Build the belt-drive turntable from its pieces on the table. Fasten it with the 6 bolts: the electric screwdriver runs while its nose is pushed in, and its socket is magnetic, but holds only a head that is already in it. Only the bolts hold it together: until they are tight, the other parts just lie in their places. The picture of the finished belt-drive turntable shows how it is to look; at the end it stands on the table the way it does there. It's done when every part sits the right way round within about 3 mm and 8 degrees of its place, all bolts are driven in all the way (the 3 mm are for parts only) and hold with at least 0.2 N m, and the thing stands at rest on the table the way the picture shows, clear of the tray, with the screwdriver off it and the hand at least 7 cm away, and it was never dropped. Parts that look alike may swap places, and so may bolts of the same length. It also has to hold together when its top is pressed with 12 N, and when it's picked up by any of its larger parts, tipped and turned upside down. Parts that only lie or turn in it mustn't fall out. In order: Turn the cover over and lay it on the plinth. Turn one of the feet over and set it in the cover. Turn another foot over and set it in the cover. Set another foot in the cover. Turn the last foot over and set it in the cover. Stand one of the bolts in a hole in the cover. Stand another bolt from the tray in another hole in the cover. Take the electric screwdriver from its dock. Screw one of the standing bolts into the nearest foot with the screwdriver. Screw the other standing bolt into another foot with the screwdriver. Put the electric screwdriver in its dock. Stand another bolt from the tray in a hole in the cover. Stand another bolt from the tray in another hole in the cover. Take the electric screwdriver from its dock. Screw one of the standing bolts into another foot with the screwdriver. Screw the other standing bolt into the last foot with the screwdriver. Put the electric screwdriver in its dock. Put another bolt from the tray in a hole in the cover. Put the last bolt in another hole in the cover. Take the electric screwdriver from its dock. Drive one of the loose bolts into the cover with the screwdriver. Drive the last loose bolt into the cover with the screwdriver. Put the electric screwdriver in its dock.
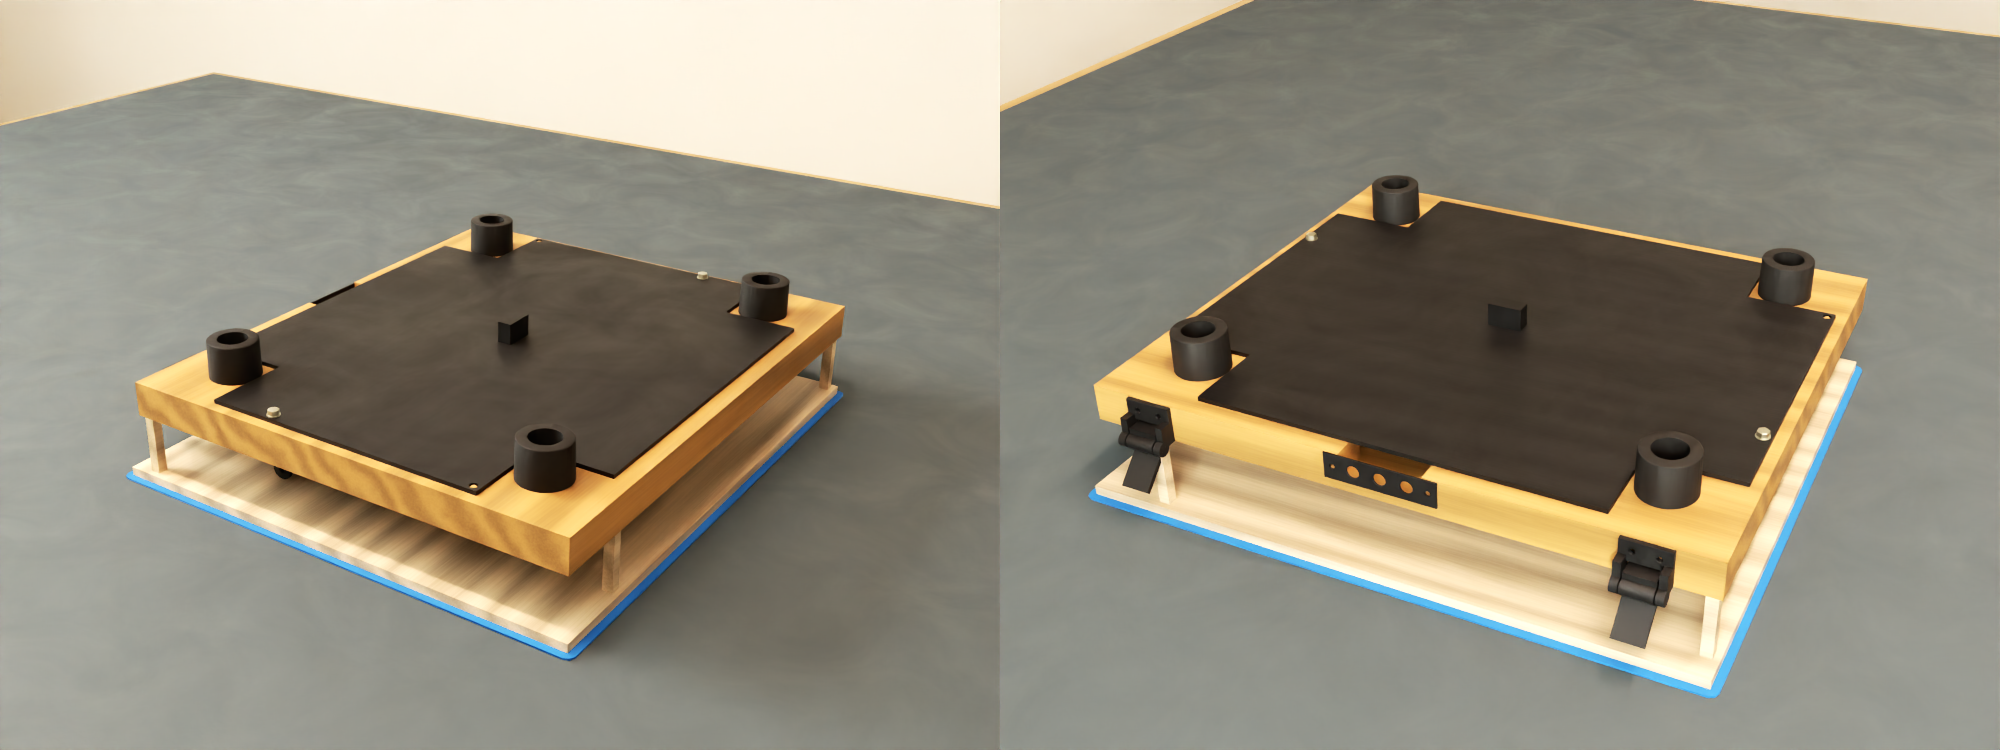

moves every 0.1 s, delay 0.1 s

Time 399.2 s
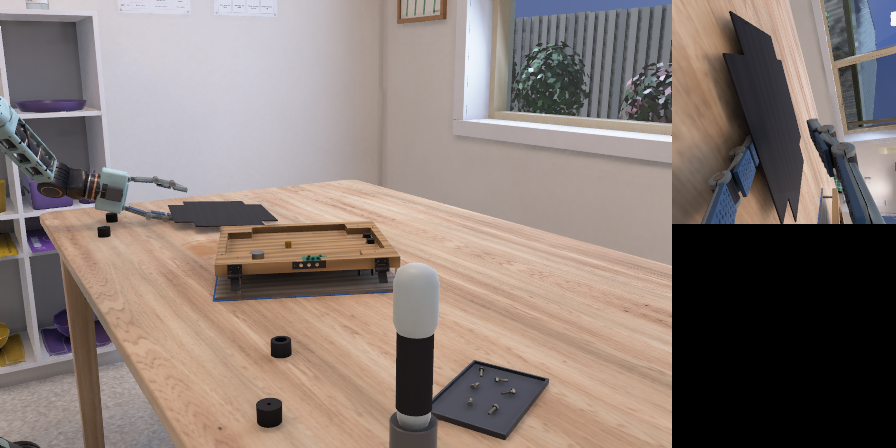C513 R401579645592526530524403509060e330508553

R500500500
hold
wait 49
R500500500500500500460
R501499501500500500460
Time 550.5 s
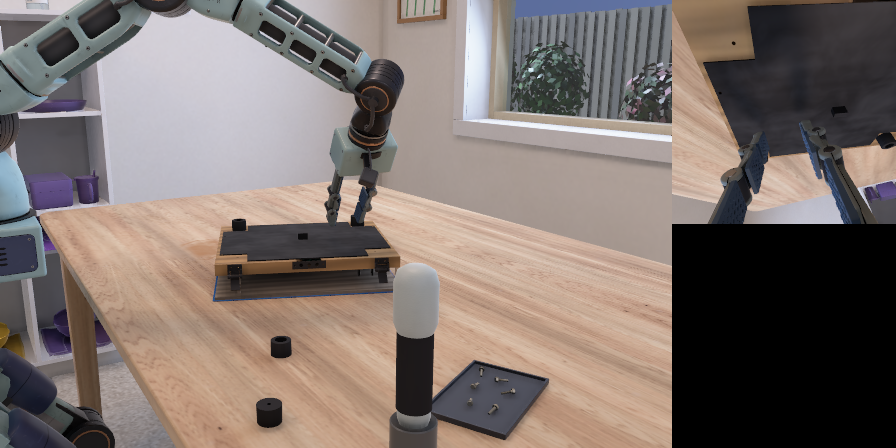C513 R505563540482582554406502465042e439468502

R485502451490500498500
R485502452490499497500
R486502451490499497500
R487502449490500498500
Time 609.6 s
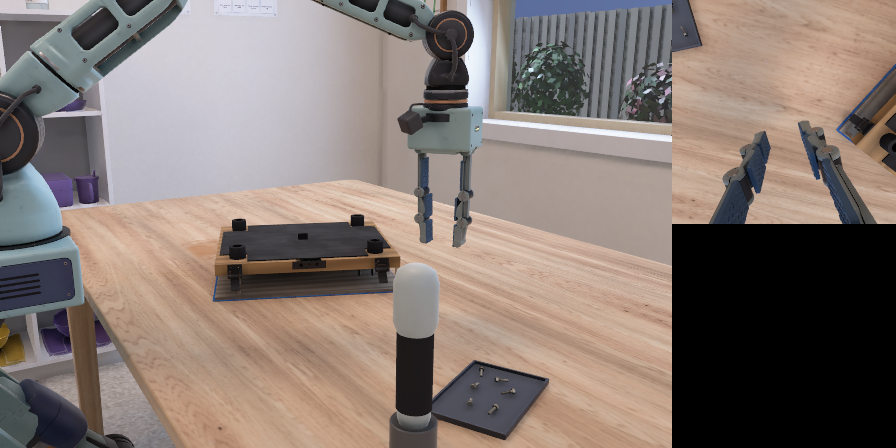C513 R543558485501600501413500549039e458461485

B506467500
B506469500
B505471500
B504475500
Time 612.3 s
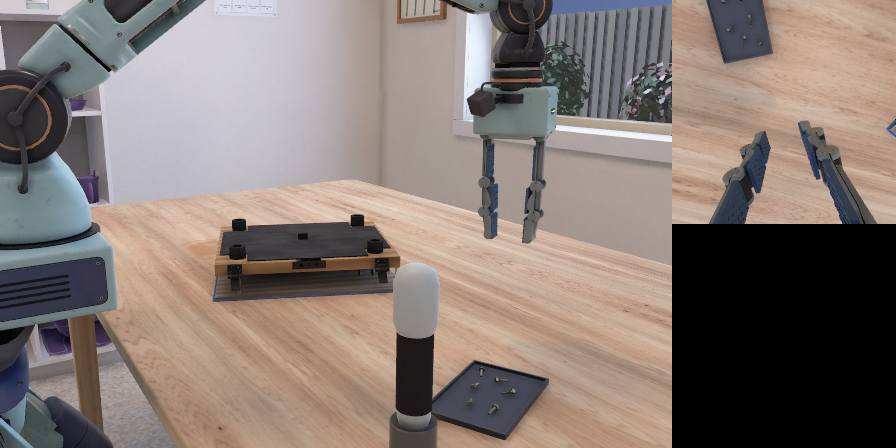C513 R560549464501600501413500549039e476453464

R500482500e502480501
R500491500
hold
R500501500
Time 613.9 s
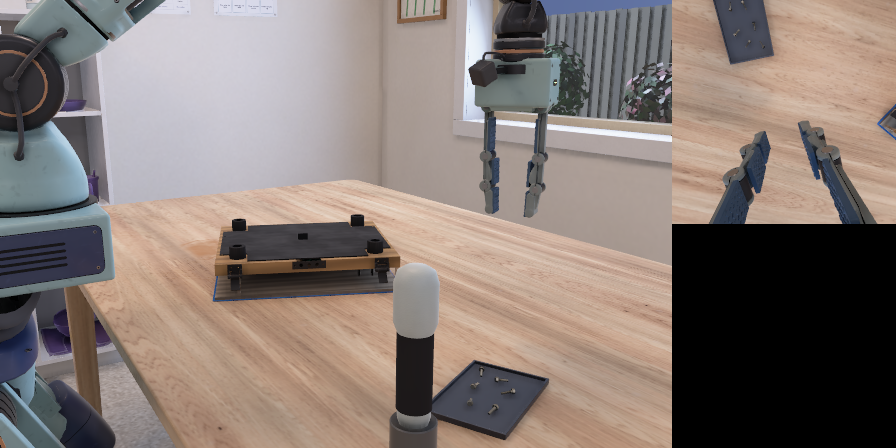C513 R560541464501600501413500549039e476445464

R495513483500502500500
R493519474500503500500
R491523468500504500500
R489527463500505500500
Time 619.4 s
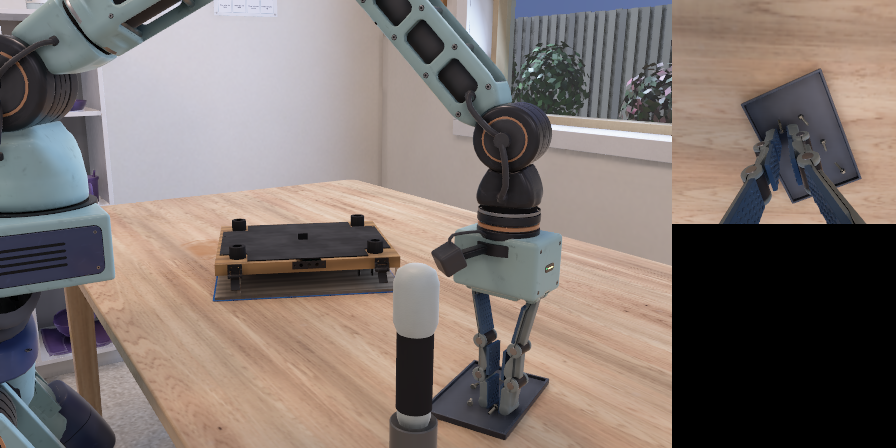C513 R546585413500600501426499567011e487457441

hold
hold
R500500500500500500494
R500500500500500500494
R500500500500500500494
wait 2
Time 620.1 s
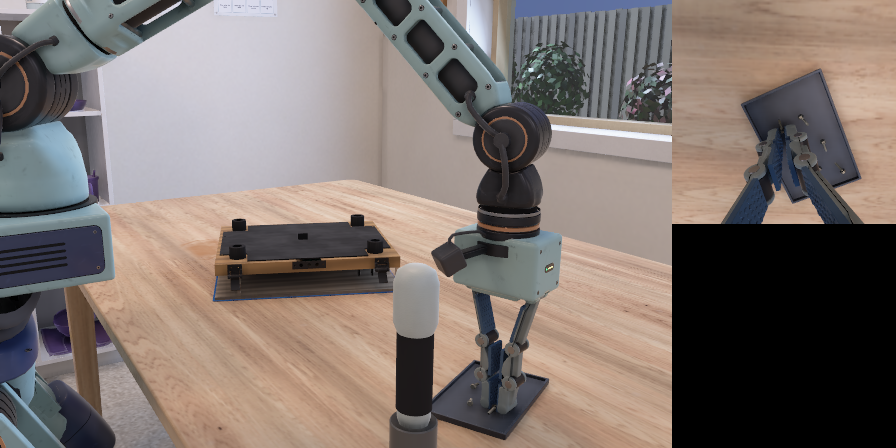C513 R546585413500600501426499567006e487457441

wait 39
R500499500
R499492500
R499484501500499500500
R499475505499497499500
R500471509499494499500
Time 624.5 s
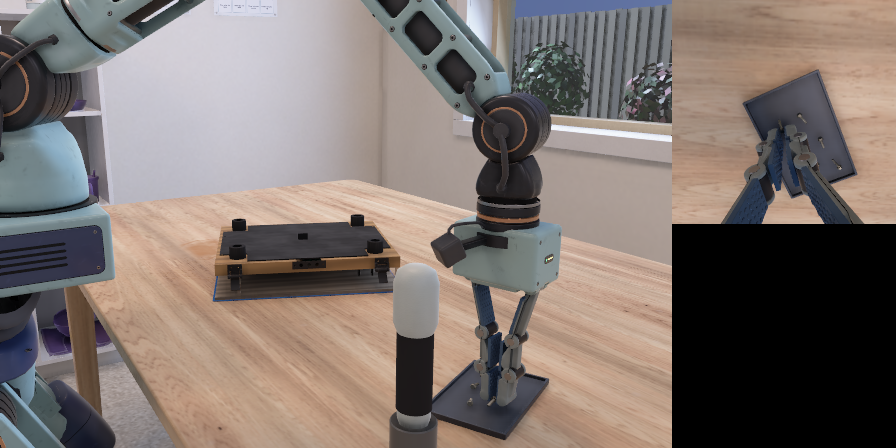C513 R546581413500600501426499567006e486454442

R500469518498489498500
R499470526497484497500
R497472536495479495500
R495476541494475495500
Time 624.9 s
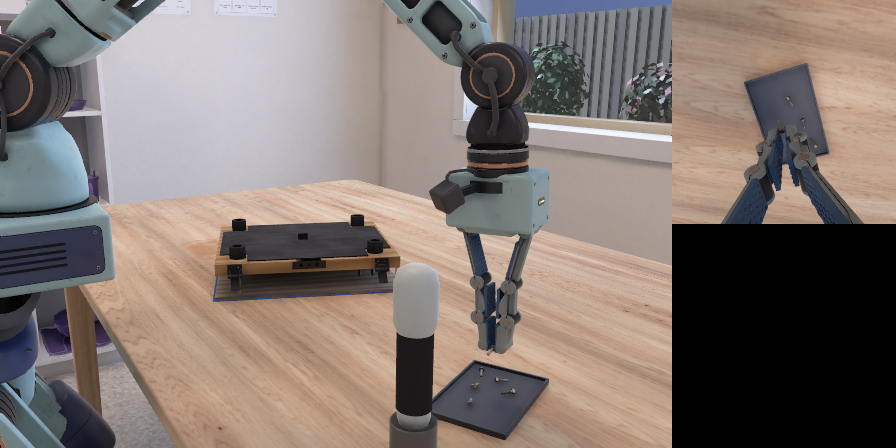C513 R546568421504600499416504554006e478444447

R493483543493472496500
R493489543492472496500
R493494543492472496500
R495496543492472497500
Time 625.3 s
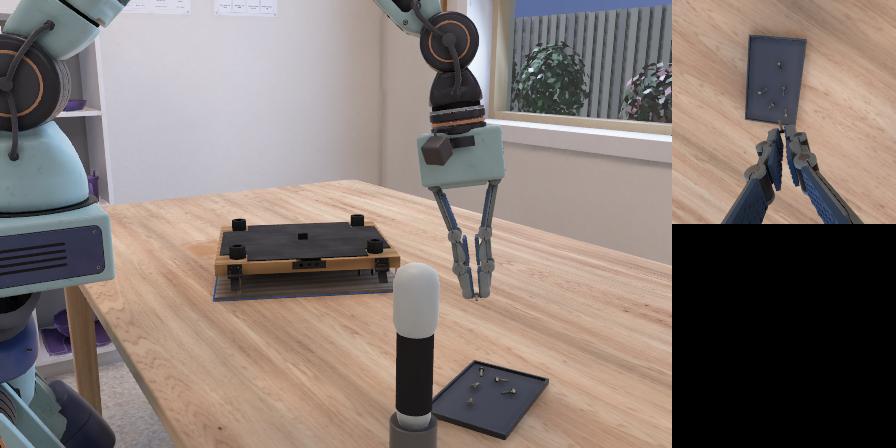C513 R543560439514599491402515515006e467434458

R496498543490472497500
R495500542489473497500
R495500541489473498500
R496501539488473498500
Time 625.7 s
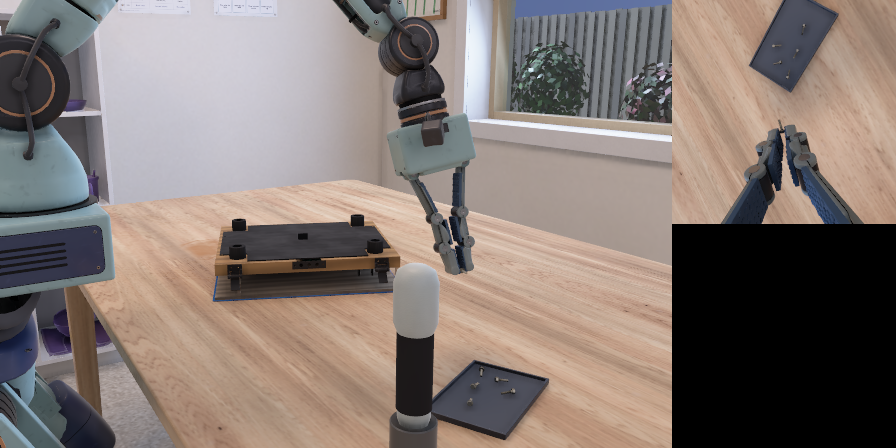C513 R541559458524596485406519471006e460432469

R494503537488474498500
R492503537487474499500
R491503535486475500500
R490504535485475500500e483508530
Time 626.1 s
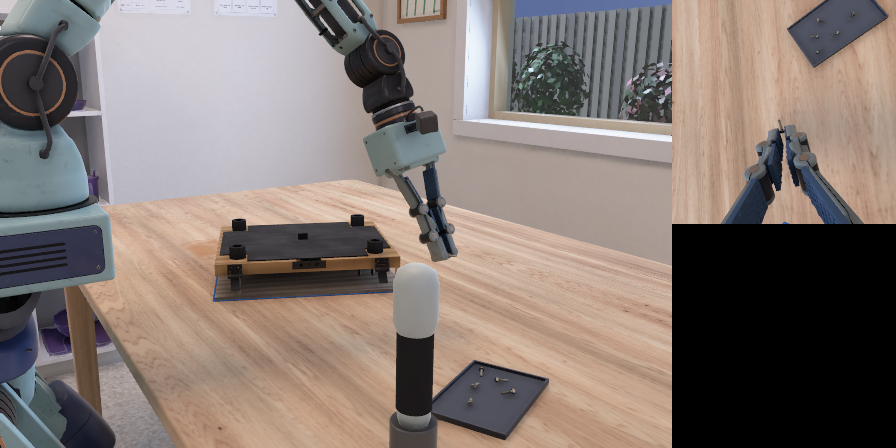C513 R538560475534592479426512433006e454433482

R489504532484475500500
R488504530484475500500
R487502529484476501500
R485501528483476501500
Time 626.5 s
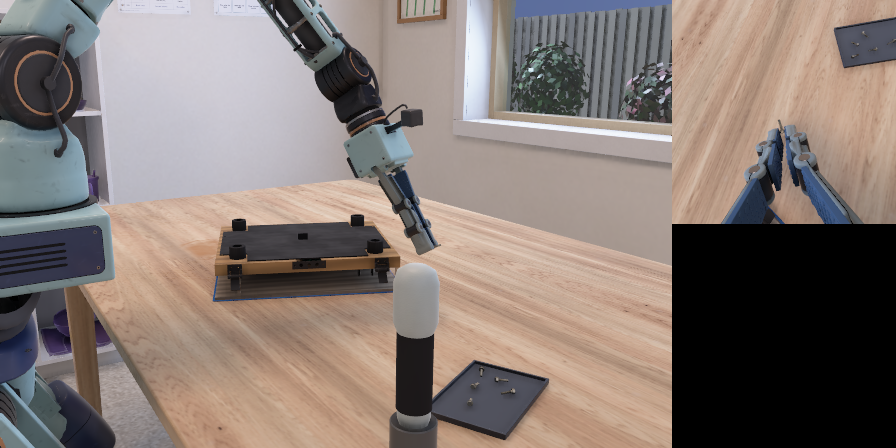C513 R533562490543586472457492410006e445437495

R484501528481476501500
R482501528480477502500
R482499527481479503500
R481499526480479503500
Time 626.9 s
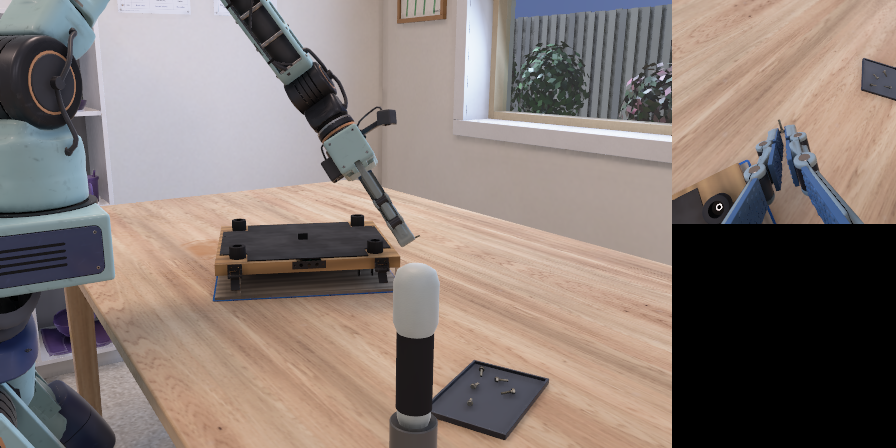C513 R526562503552579466492466407006e436441505

R480499523479479503500
R478499521479479504500
R477499521479480504500
R477499521478481504500e488508510
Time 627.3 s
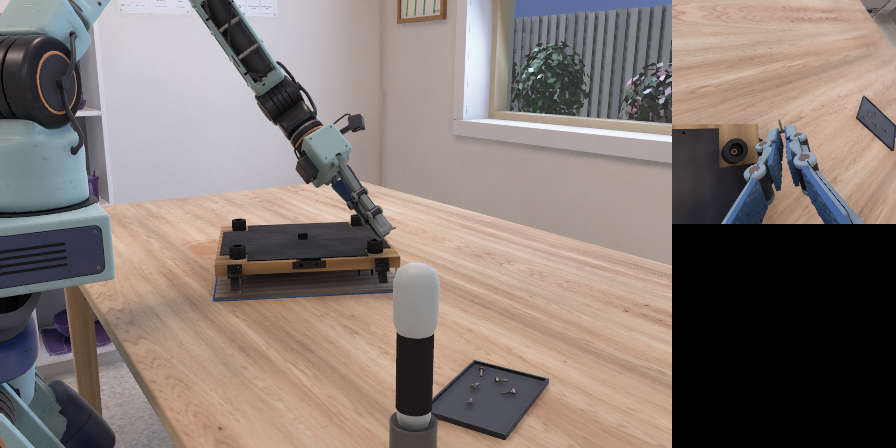C513 R517562513560570461522439424006e427444511

R475499520477482505500
R472498518476482506500
R471498518476483505500
R471498518476484505500
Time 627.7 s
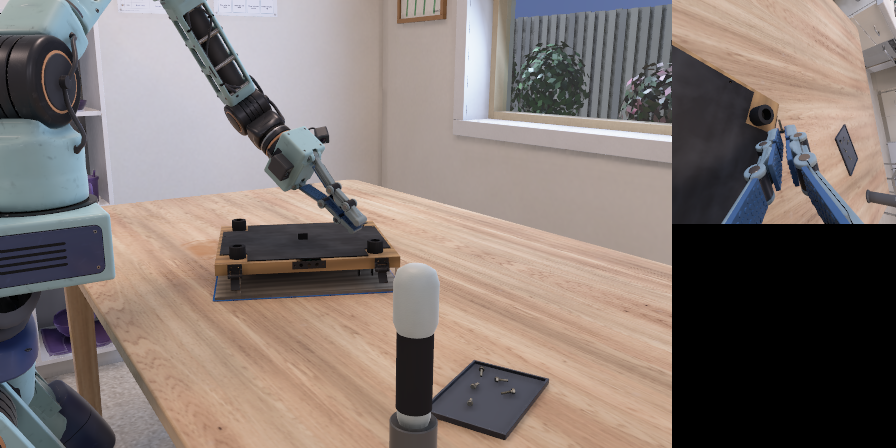C513 R506561522567561457545421458006e422447515

R469498516476485506500
R466498516475485507500
R465497516475486506500
R464497515474487506500
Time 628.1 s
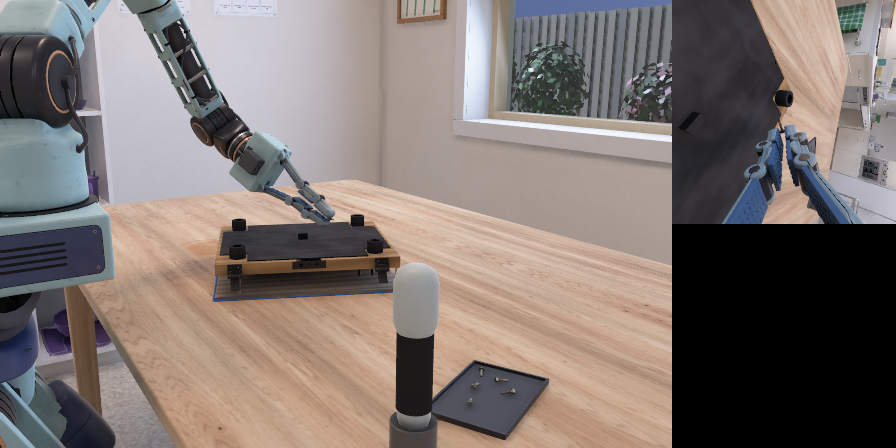C513 R492560529573550453557418502006e415452519

R462498516474488507500
R463500516474489507500
R462499517473489507500
R462496517473490507500
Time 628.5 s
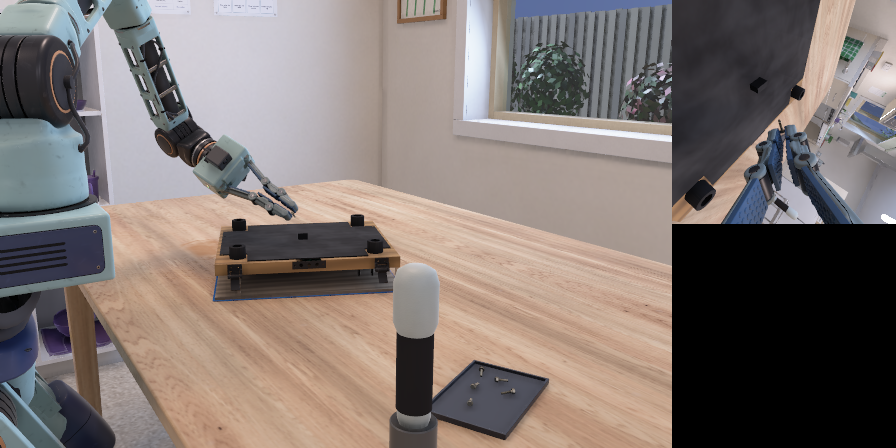C513 R475559536578539450561433543006e408459523

R462497518473491508500
R464501518474492507500
R466505517476494506500
R469507514478495506500
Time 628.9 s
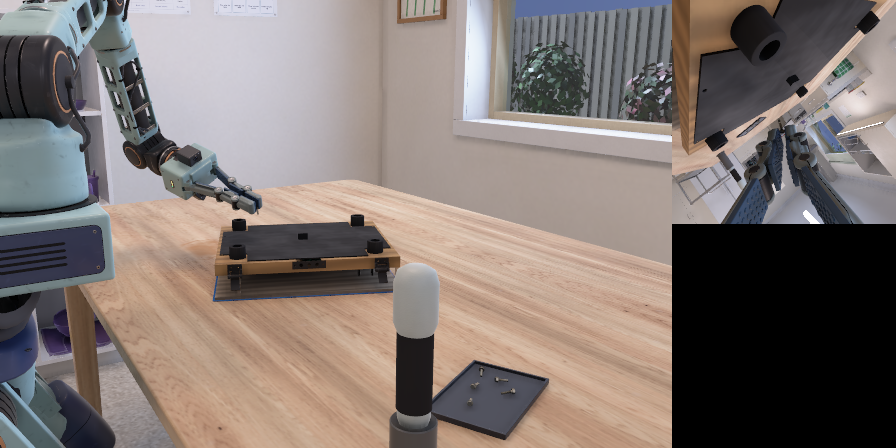C513 R458558544581527448558464573006e402468527

R474509511481496506500
R478510510483496505500
R485513508488497503500
R491515506492498502500
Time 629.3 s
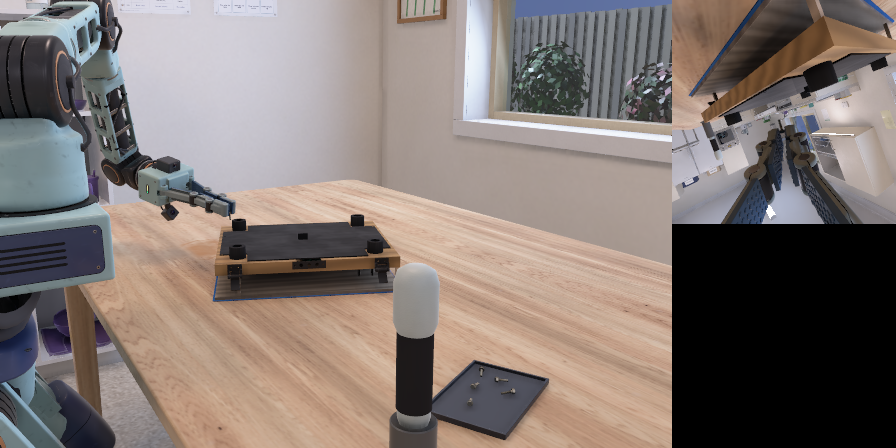C513 R446562549583518447555493583006e397481531

R496514504495499501500
R499511503
R500507501
hold
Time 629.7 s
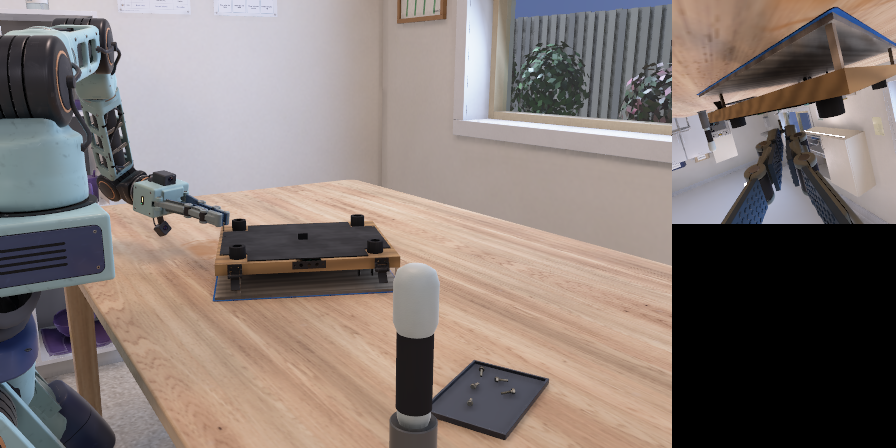C513 R444568551583515447554501584006e396490532

R500500500
hold
hold
hold
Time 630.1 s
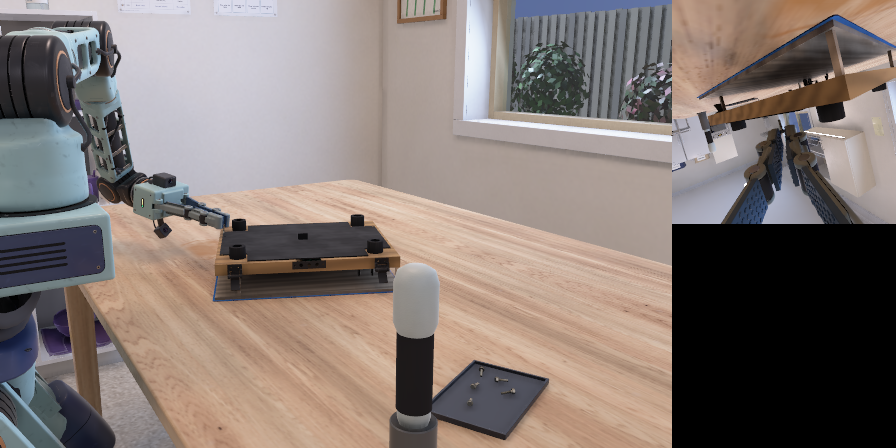C513 R444568551583515447553501584006e396490532

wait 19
R501502499
R502503498
R502503498
R501503500
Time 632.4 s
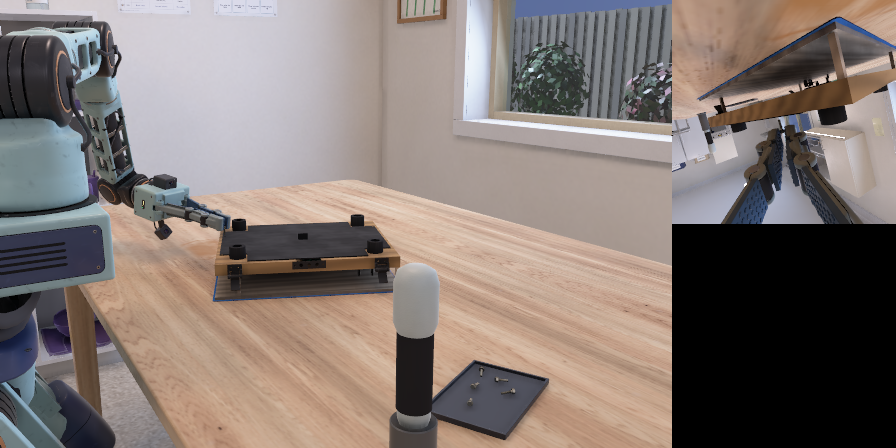C513 R444569551583515447553501584006e396490532

hold
R501502500
hold
hold
R500502501
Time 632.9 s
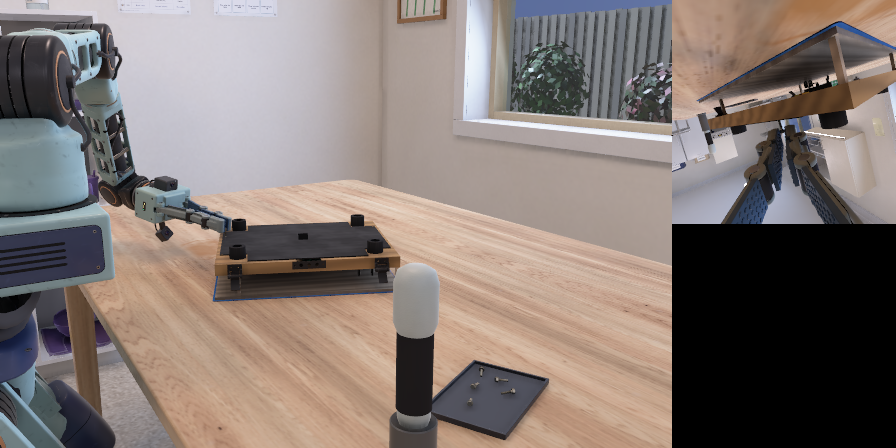C513 R444570551583515447554501584006e396491533

hold
R500500500
hold
hold
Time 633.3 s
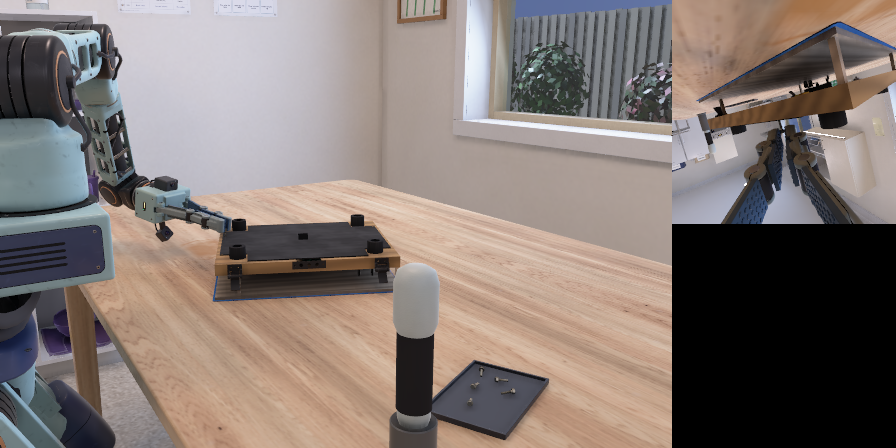C513 R444570551583515447554501584006e396491533

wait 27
R499501500
hold
hold
R500501500
hold
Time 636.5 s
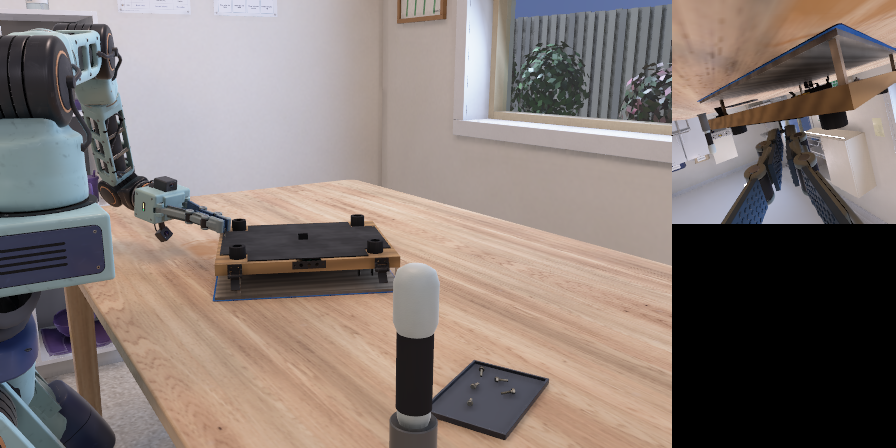C513 R444570551583515447554501584006e396491533

hold
R500501501
hold
R499501500
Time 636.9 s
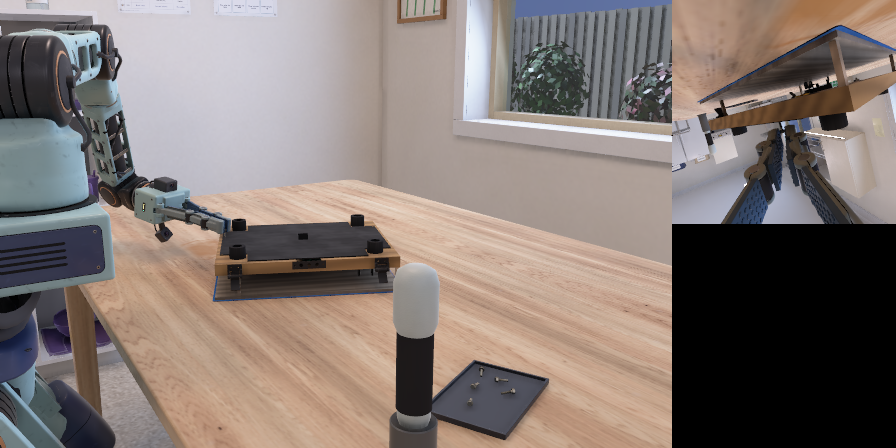C513 R444571551583515447554501584006e396492533

hold
R500501499
hold
hold
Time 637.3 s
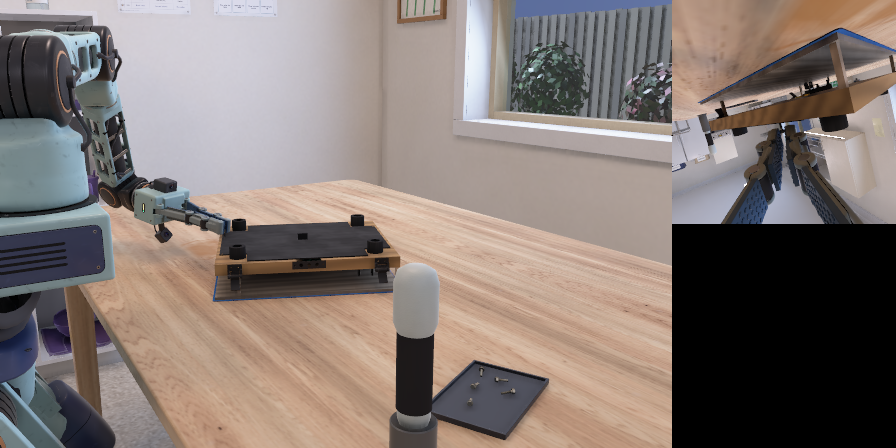C513 R444571551583515447553501584006e396492533

R501501500
hold
R500501500
R500501500
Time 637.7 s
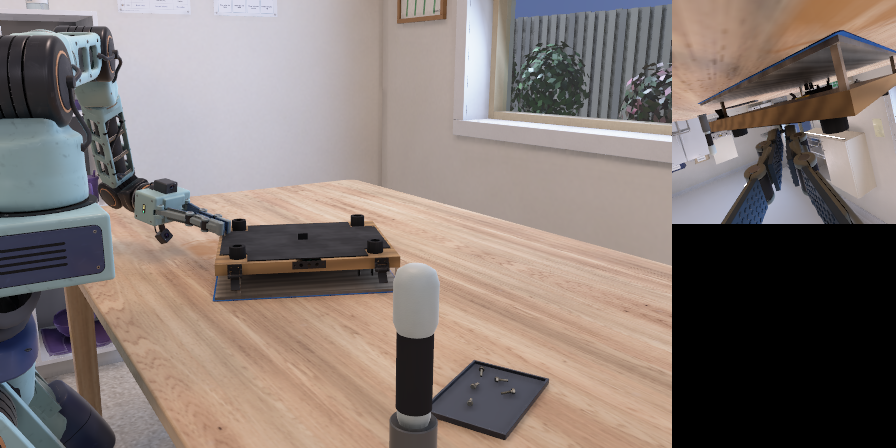C513 R444571551583515447554501584006e396492533

hold
R500501500
R500501500
R500501500
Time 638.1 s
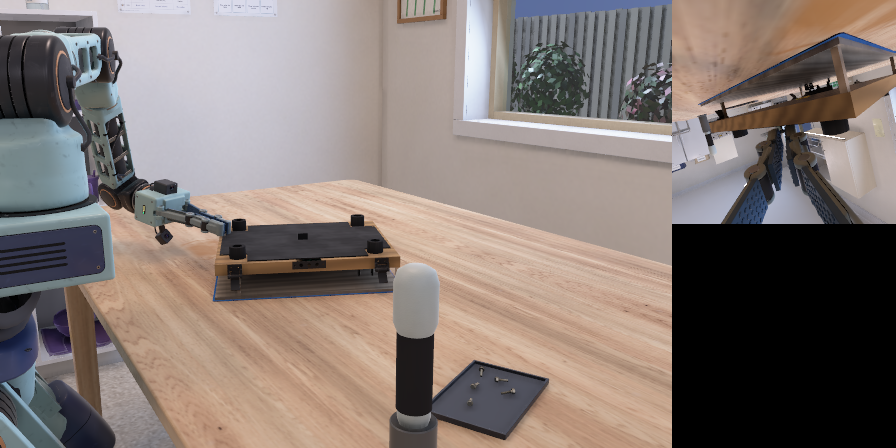C513 R444572551583515447554501584006e396493533

R500501500
hold
R500501500
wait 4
Re491499498
hold
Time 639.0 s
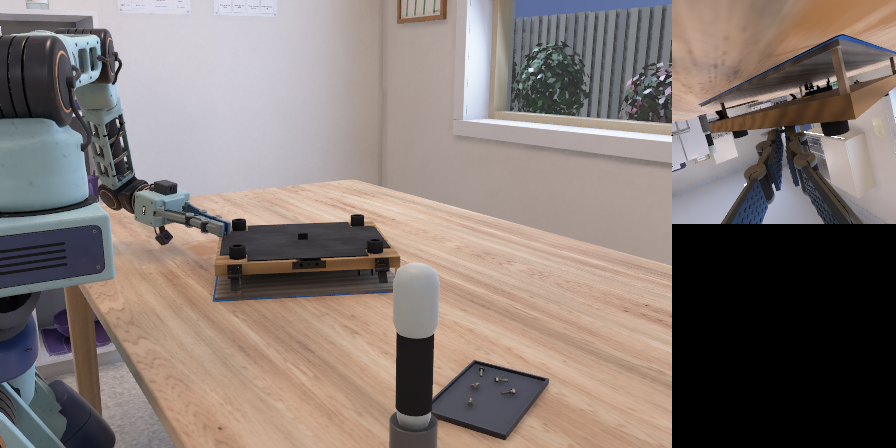C513 R444572551583515447554501584006e396493533

hold
hold
hold
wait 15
R500501500501500502500
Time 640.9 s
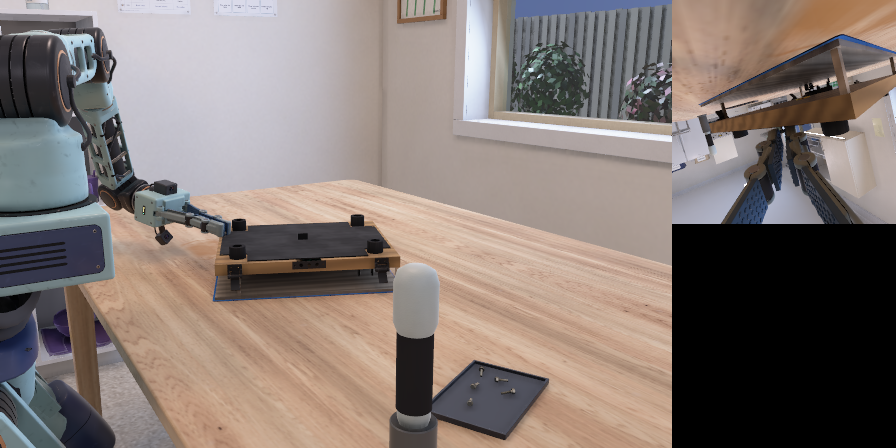C513 R444572551583515447553501585006e393493532

R501500499503500505500
R501500499505500508500
R501500498507500511500
R501499498507500511507
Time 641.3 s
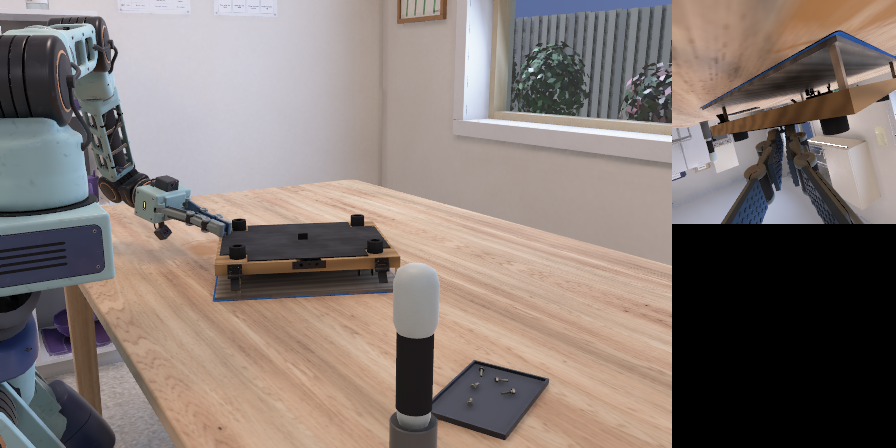C513 R444572550582523448553501585006e395487532

R500500499
hold
hold
hold
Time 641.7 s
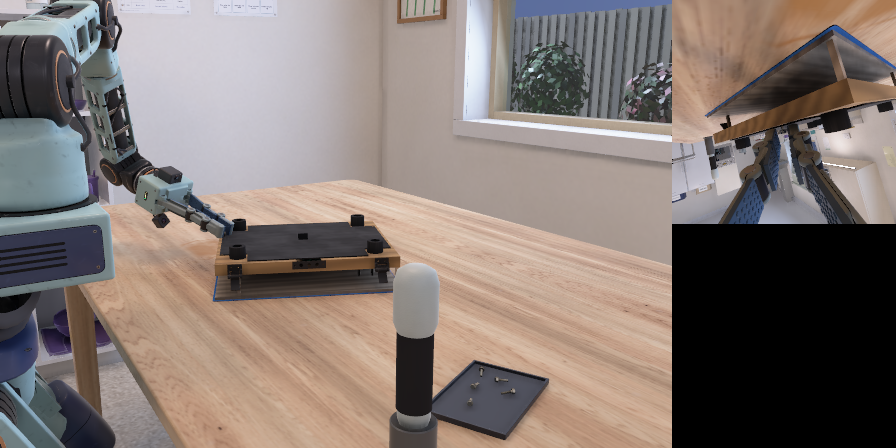C513 R445571550580534450553501585013e398479531

hold
hold
hold
hold
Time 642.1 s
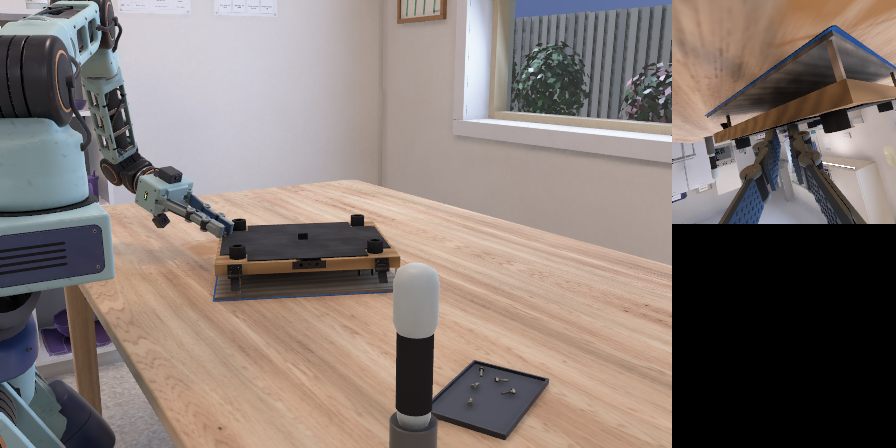C513 R445571550580534450553501585013e398479531

hold
hold
hold
hold
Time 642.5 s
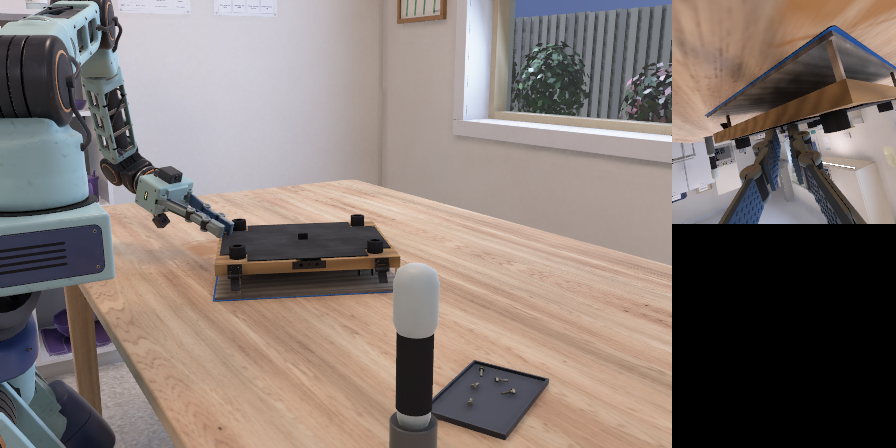C513 R445571550580534450553501585013e398479531

hold
hold
hold
hold
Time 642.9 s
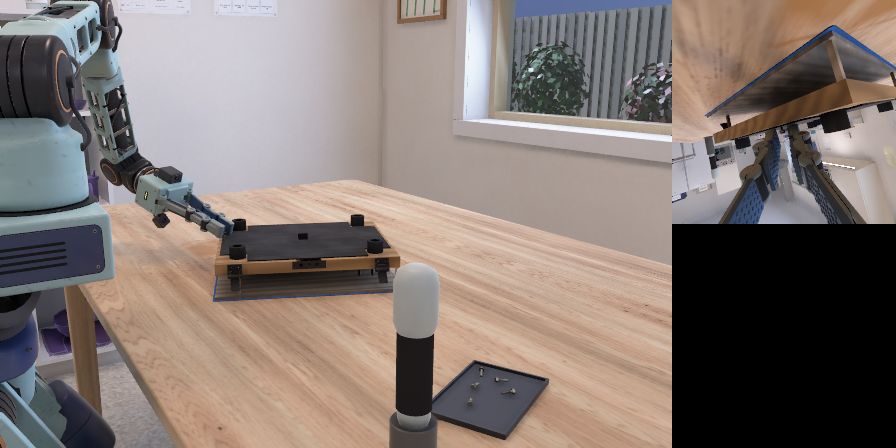C513 R445571550580534450553501585013e398479531

hold
hold
hold
hold
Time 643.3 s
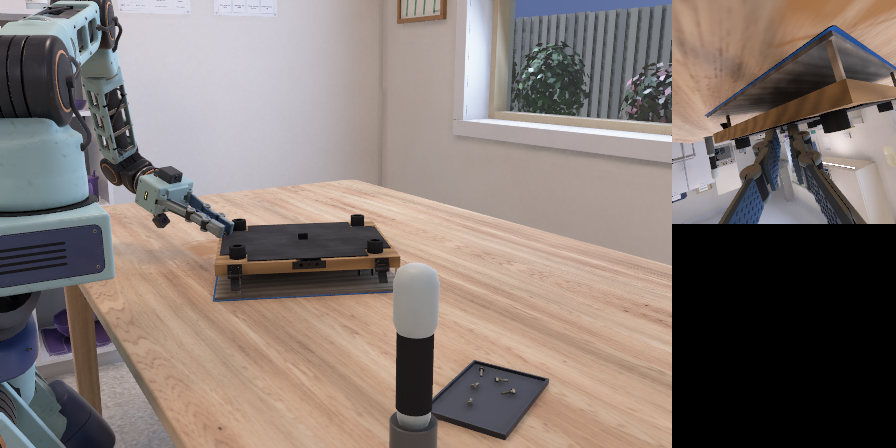C513 R445571550580534450553501585013e398479531

hold
hold
hold
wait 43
R500499500500500501513
